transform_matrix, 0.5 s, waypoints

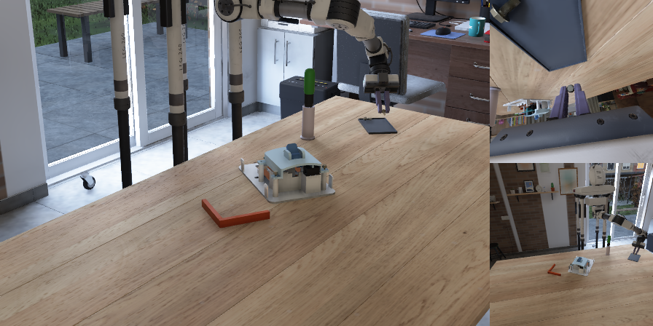R 661 250 76, 46 -58 -67, 79 62 0, 13. Base. Camera 1662 -1781 779, -57 73 -37, 79 61 0
matrix: -0.413 0.786 0.460 0.661 0.530 0.619 -0.580 0.250 -0.740 0.004 -0.672 0.076; gripper: 0.013
base: 0.000 0.000 0.000

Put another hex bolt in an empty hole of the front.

matrix: -0.394 0.800 0.453 0.665 0.568 0.599 -0.564 0.233 -0.723 0.034 -0.690 0.155; gripper: 0.000
